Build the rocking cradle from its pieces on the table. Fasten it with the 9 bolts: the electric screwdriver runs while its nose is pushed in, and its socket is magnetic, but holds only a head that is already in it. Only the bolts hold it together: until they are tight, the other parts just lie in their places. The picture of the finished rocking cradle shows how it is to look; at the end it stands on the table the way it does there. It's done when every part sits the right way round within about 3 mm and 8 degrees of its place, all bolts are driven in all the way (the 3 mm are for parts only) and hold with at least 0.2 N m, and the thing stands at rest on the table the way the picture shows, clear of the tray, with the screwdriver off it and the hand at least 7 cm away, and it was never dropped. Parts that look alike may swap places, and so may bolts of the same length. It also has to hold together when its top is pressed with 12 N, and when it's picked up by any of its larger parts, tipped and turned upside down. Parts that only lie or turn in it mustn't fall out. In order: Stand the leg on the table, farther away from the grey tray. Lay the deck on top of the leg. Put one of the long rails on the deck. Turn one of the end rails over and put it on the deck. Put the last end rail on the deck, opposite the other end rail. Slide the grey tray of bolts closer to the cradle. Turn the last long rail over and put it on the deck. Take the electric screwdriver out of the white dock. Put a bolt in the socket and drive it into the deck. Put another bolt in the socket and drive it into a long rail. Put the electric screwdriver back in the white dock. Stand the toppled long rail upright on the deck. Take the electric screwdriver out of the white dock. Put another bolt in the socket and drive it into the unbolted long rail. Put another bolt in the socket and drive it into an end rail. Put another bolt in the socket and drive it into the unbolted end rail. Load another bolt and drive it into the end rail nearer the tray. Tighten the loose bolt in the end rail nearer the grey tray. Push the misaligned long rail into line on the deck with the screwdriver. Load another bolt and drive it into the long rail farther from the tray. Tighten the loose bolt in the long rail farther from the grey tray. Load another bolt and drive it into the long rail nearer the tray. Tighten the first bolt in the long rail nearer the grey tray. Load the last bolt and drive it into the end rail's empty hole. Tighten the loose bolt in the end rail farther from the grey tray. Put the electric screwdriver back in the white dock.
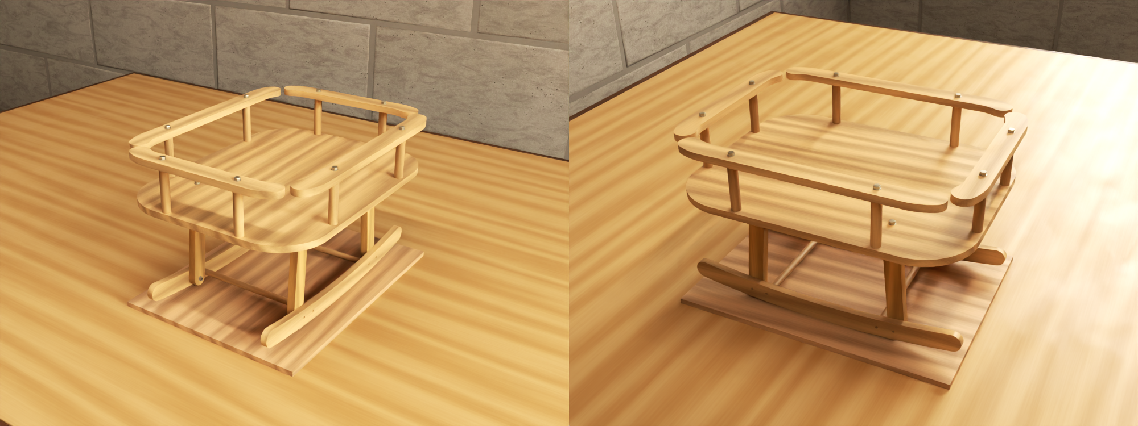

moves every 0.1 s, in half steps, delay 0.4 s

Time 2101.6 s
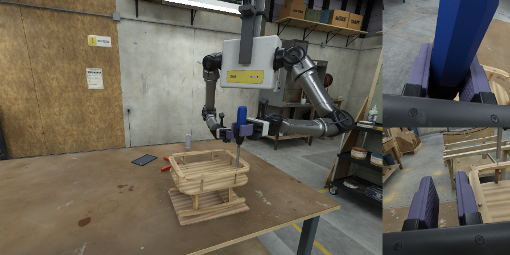C515 R553562460533483407406499466022e533559583 L537539402412501452452500588032e657541441

L501500501
L500500500
L499500499
hold
L499502499
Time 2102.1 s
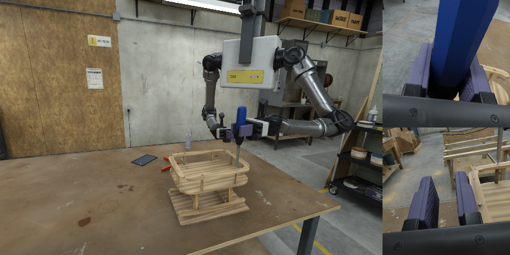C515 R553562460533483407406499466022e533559583 L537540402413501452452500588032e657541441

hold
hold
hold
hold
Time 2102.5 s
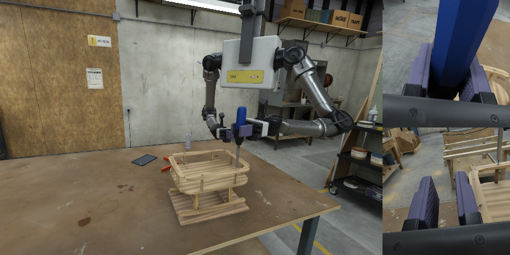C515 R553562460533483407406499466022e533559583 L536540402412501452452500588032e657541441

hold
hold
hold
hold
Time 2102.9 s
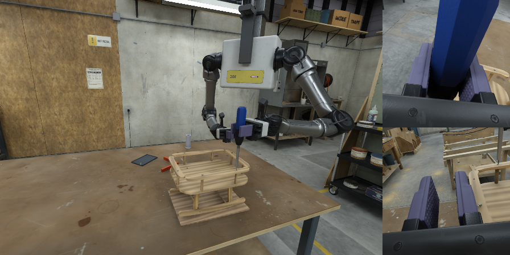C515 R553562460533483407406499466022e533559583 L536540402412501452452500588032e657541441

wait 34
L501500499
L501496499
L503494500
L501492501
L500492500
hold
hold
hold
hold
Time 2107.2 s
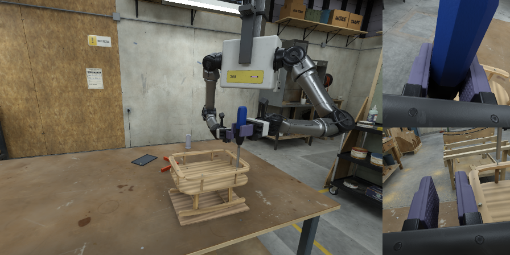C515 R553562460533483407406499466022e533559583 L537540402413502451451500587032e657541441

hold
hold
hold
hold
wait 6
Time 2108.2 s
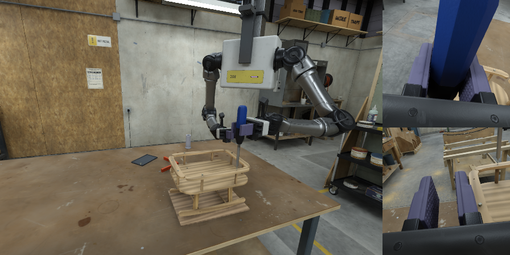C515 R553562460533483407406499466022e533559583 L537539402413501452452500588032e657540440

hold
hold
hold
hold
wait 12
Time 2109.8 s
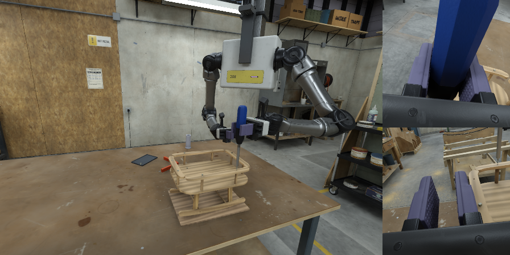C515 R553562460533483407406499466022e533559583 L537539402413501452452500588032e657540440

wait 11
L499502499
hold
L500502497
hold
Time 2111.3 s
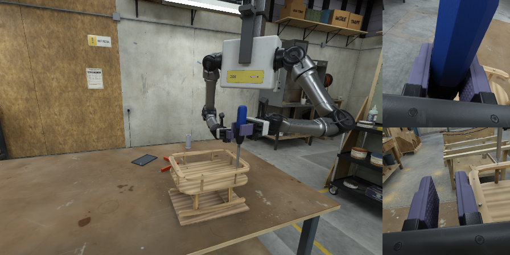C515 R553562460533483407406499466022e533559583 L537539402413501452452500588032e657540440

L501500499
hold
hold
L500500500
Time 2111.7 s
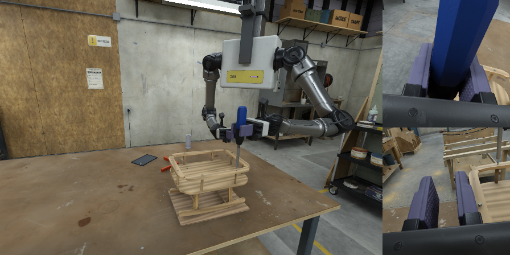C515 R553562460533483407406499466022e533559583 L537540401412501452452500588032e657541441

hold
L497500500
L499502499
hold
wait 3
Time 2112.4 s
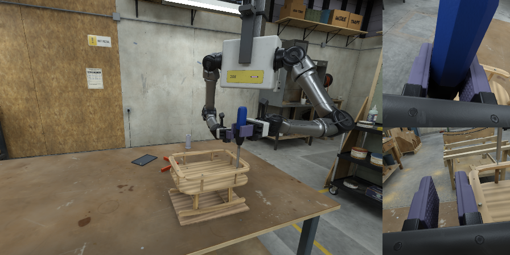C515 R553562460533483407406499466022e533559583 L537540401412501452452500588032e657541441

hold
hold
hold
hold
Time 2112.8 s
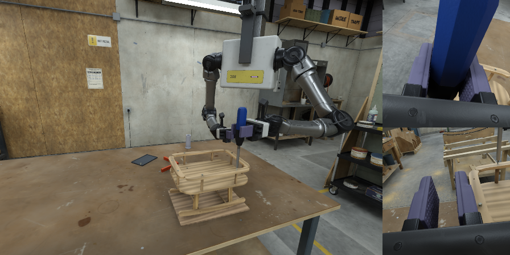C515 R553562460533483407406499466022e533559583 L537540401412501452452500588032e657541441

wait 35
L500500500
L500502500
L499504499
hold
L500502500
hold
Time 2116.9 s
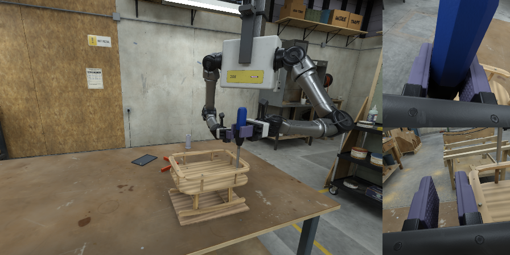C515 R553562460533483407406499466022e533559583 L537541401412501452452500588032e657541441

L500500500
hold
hold
L500500500
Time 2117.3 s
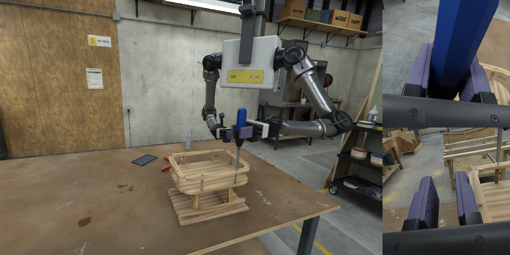C515 R553562460533483407406499466022e533559583 L537541401413502452452500588032e657542442

hold
hold
hold
L501500499
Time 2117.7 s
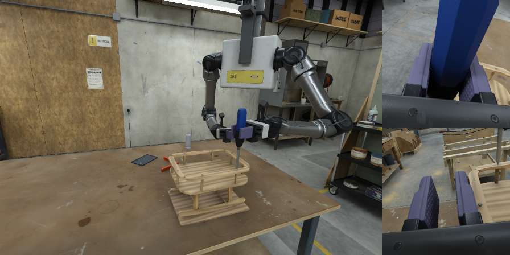C515 R553562460533483407406499466022e533559583 L537542401413501452452500588032e657542442

hold
L500500500
L499498501
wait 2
L500500500
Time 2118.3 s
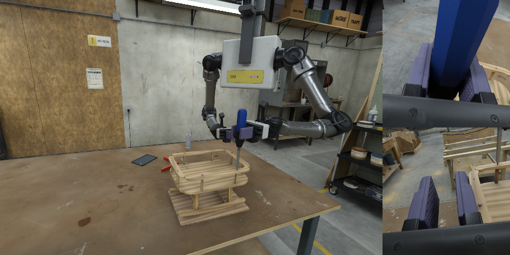C515 R553562460533483407406499466022e533559583 L537542401412501452452500588032e657542442

hold
hold
hold
hold
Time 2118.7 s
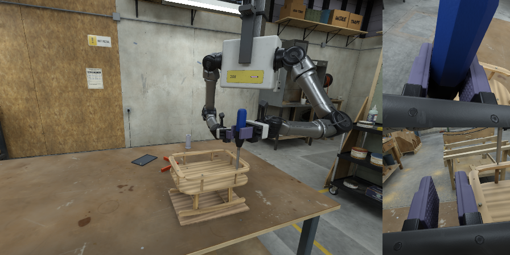C515 R553562460533483407406499466022e533559583 L537542401413501452452500588032e657542442

hold
hold
hold
hold
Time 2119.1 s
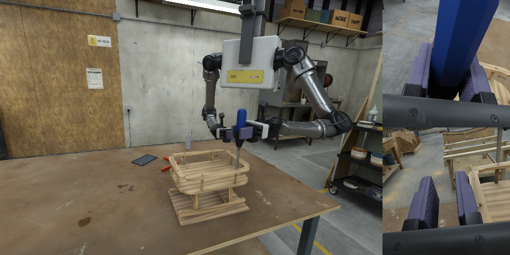C515 R553562460533483407406499466022e533559583 L537542401412501452452500588032e657542443

hold
hold
hold
hold
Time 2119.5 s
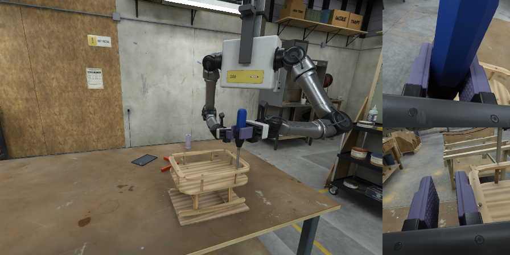C515 R553562460533483407406499466022e533559583 L537542401412501452452500588032e657542443

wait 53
L500496500
L501492499
L500492497
hold
L500500497
hold
hold
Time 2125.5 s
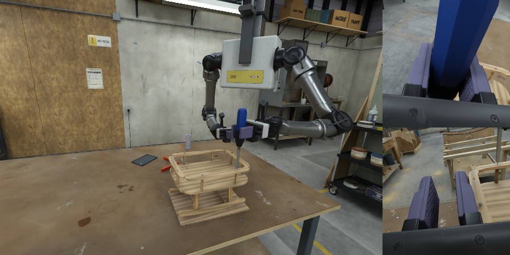C515 R553562460533483407406499466022e533559583 L537541401413501452452500588032e657542442

L500500500
hold
hold
hold
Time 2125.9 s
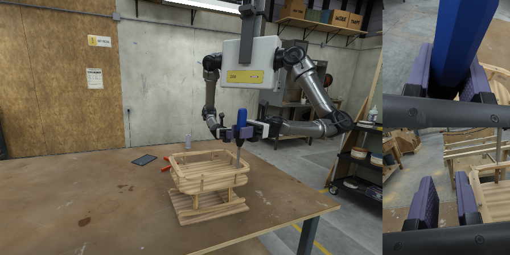C515 R553562460533483407406499466022e533559583 L537541401412501452452500588032e657542442

L500500497
hold
hold
L500500500
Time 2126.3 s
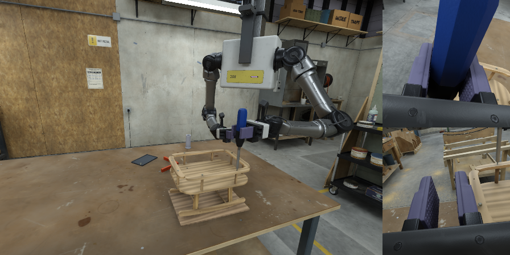C515 R553562460533483407406499466022e533559583 L537542401413501452452500588032e657542442

L499502501
hold
hold
hold
hold
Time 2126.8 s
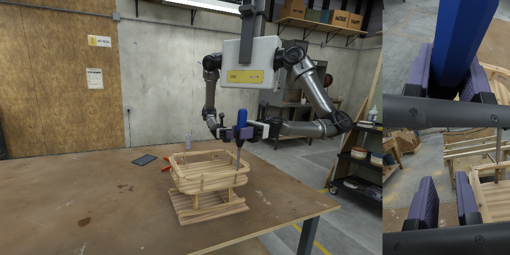C515 R553562460533483407406499466022e533559583 L537542401412501452452500588032e657542442

hold
hold
hold
hold
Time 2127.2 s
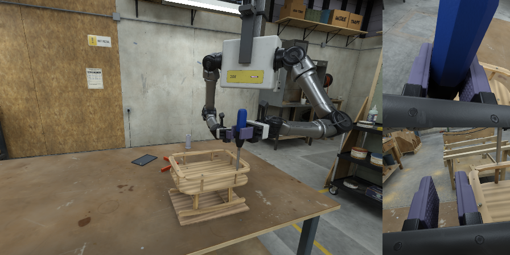C515 R553562460533483407406499466022e533559583 L537542401412501452452501588032e657542442

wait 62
L501500501
L501498501
L500498503
hold
hold
L500498500
hold
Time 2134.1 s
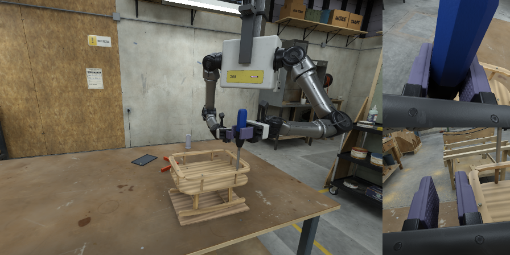C515 R553562460533483407406499466022e533559583 L537542401413501452452500587032e657542443

hold
hold
hold
hold
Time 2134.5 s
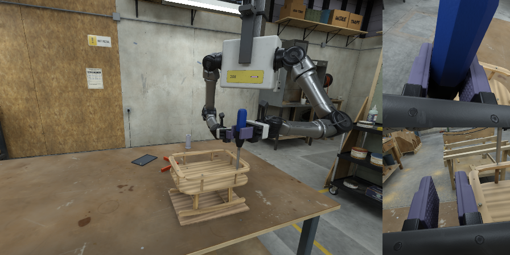C515 R553562460533483407406499466022e533559583 L537542401413501452452501588032e657542442

hold
L500498500
hold
L500498503
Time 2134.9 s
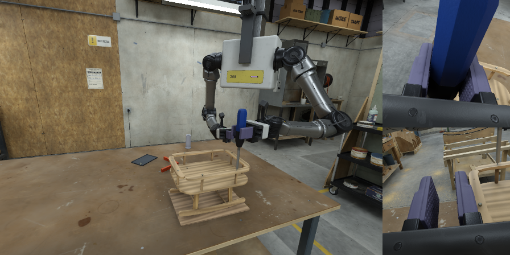C515 R553562460533483407406499466022e533559583 L537542401412501452452500588032e657542442

hold
L500500500
L500500497
L502500496
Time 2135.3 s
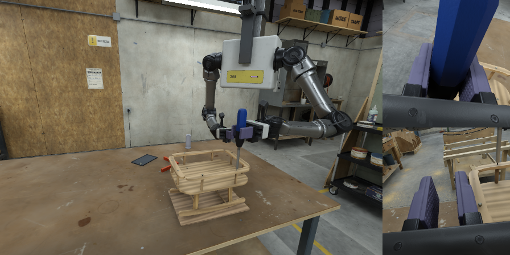C515 R553562460533483407406499466022e533559583 L537542401413501452452500588032e657542442

hold
hold
hold
hold
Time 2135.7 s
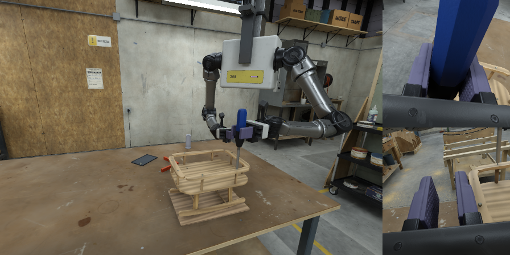C515 R553562460533483407406499466022e533559583 L537542402413501452452500588032e657542443

hold
hold
hold
hold
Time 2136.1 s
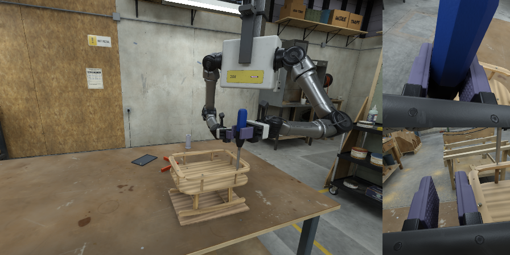C515 R553562460533483407406499466022e533559583 L537542401413501452452500588032e657542443

hold
hold
hold
hold
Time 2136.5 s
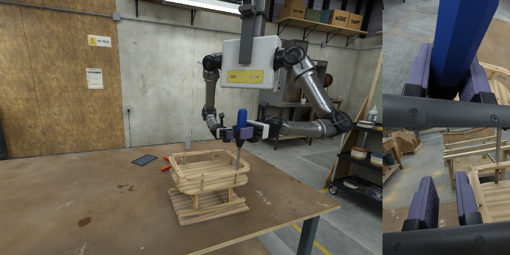C515 R553562460533483407406499466022e533559583 L537542401412501452452500588032e657542443

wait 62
L499500499
hold
hold
hold
L500498500
hold
hold
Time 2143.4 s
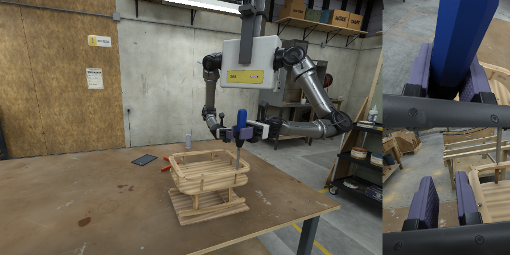C515 R553562460533483407406499466022e533559583 L537542401413501452452500588032e657542443

hold
L499498499
hold
L497498500
hold
L500498500
hold
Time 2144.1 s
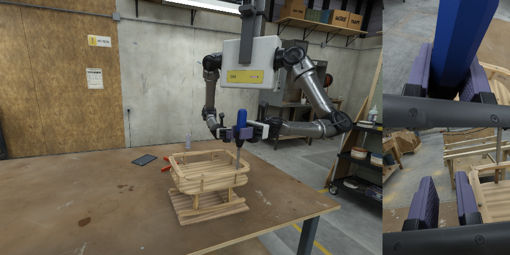C515 R553562460533483407406499466022e533559583 L537542401413501452452500588032e657542442

hold
L501498501
hold
hold
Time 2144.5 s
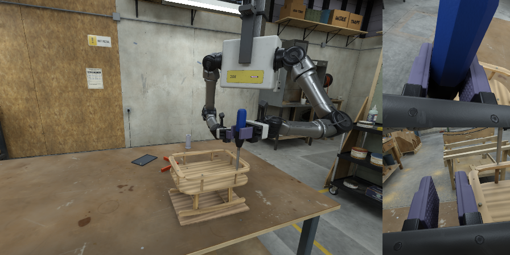C515 R553562460533483407406499466022e533559583 L537542401413502452452501587032e657542442

hold
hold
hold
hold
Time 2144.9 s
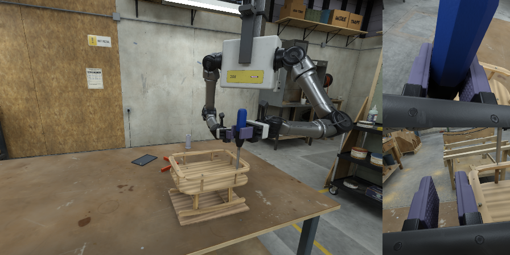C515 R553562460533483407406499466022e533559583 L537542402412501452452500588032e657542442

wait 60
L499500499
L497500497
hold
L500498497
L501498499
L503498500
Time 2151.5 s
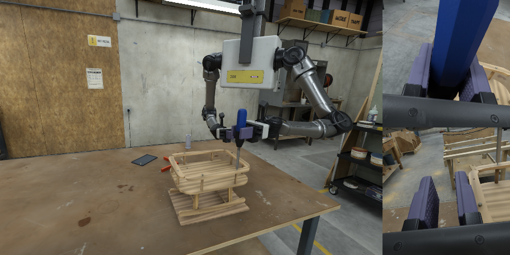C515 R553562460533483407406499466022e533559583 L537542401413501452452500588032e657542442

L501500501
L500500503
hold
L499502501
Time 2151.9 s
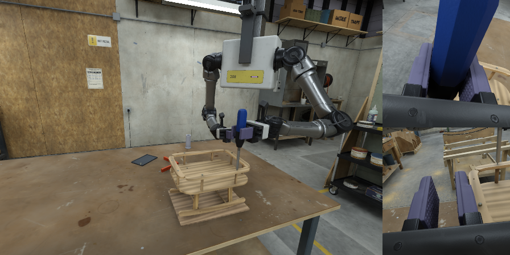C515 R553562460533483407406499467022e533559583 L537542401412502452452500588032e657542442

L497502500
L497502497
L500500497
L503500497
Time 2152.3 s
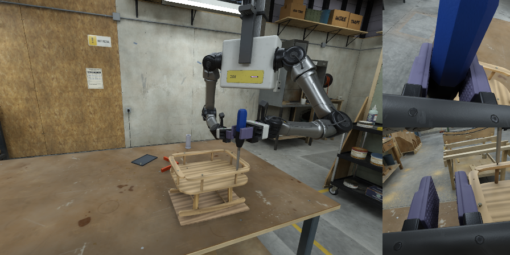C515 R553562460533483407406499466022e533559583 L537542401413501452452501587032e657542443

hold
L501500501
hold
L500500503
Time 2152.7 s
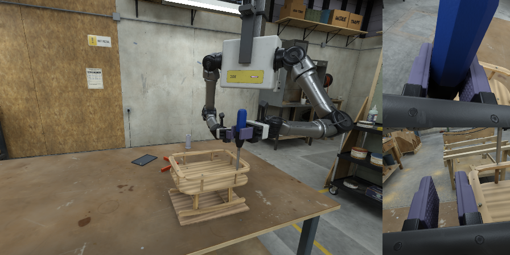C515 R553562460533483407406499467022e533559583 L537542401412502452452500588032e657542442

hold
L499502501
L499502499
hold
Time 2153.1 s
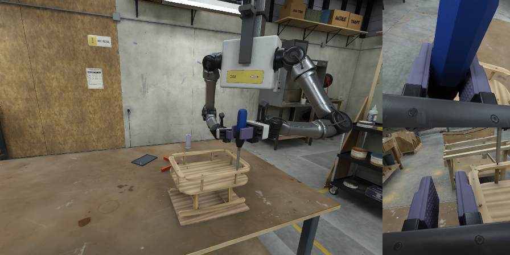C515 R553562460533483407406499466022e533559583 L537542401413501452452500588032e657542443

hold
hold
hold
hold
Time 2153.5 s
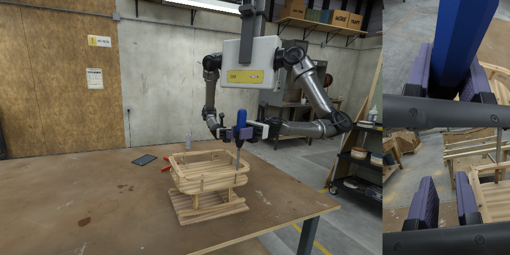C515 R553562460533483407406499466022e533559583 L537542401413502452452501588032e657542442

hold
L499500501
hold
L500500500
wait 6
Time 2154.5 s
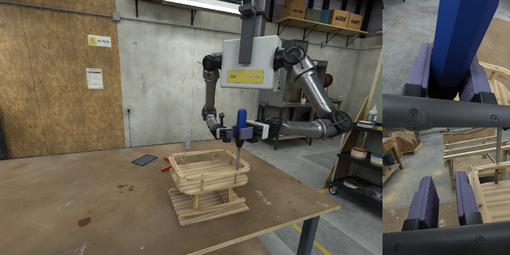C515 R553562460533483407406499466022e533559583 L537542401413502452452500588032e657542442

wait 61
L499502499
L500504500
L499504501
L499504501
hold
L500504500
hold
hold
hold
